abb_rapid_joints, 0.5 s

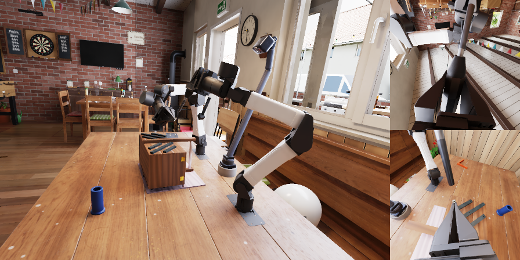R joints 27 11 81 69 31 94, 307 13 299, -24 84 -48, 87 40 27, 1. L joints 37 -39 112 4 58 -9, 248 55 444, 35 -92 18, 88 39 27, 34. Camera 474 923 483, -28 -93 -24, -96 27 7
T_ROB_R: MoveAbsJ [26.6,11.1,81.2,68.6,30.7,93.8], vmax, fine, tool0;
T_ROB_R: g_MoveTo 1.4;
T_ROB_L: MoveAbsJ [36.6,-39.0,112.2,4.5,58.0,-9.1], vmax, fine, tool0;
T_ROB_L: g_MoveTo 34.2;

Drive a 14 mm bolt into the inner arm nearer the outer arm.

T_ROB_R: MoveAbsJ [28.2,10.5,78.2,69.2,30.7,97.7], vmax, fine, tool0;
T_ROB_R: g_MoveTo 0.0;
T_ROB_L: g_MoveTo 23.4;
